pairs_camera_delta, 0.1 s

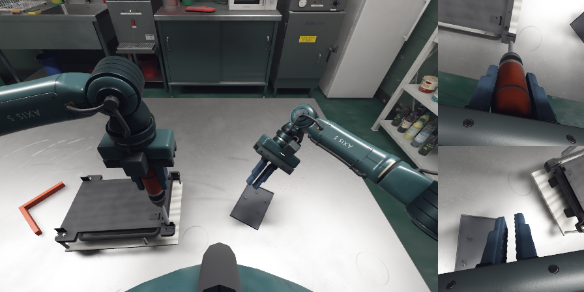R 94 97 567, -58 79 19, -81 -55 -20, 11. L -131 73 417, 0 72 70, 100 -2 2, 34. Base. Head 0 44. Camera 1382, 0 -72 -69

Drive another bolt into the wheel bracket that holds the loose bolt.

R: position x=+10 y=-11 z=+26 rotation rx=+13.5 ry=-2.4 rz=-12.7 | L: position x=+0 y=+0 z=+0 rotation rx=-0.1 ry=-0.1 rz=+0.1 grip=-10 | base forward=+0 left=+0 turn_left=+0.0
